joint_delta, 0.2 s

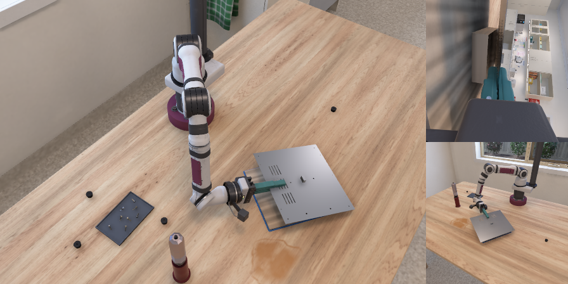R joints 45 73 89 46 103 75, 430 -92 56, 57 81 -14, 8 11 99, 0. Camera 638 -694 986, -39 50 -77, 78 62 1

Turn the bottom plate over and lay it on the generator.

R501506493498507497499
